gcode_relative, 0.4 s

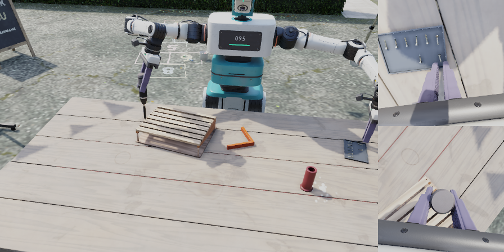R 448 -418 250, 17 -30 -94, -86 -50 0, 36. L 391 609 42, -1 0 -100, -98 19 1, 10. Base. Camera 1634 -20 875, -82 -13 -56, -15 99 0

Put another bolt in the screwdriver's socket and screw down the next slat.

T1 G91 G1 X0.3 Y-0.6 Z-3.2 A0.0 B0.0 C0.0 S20.3
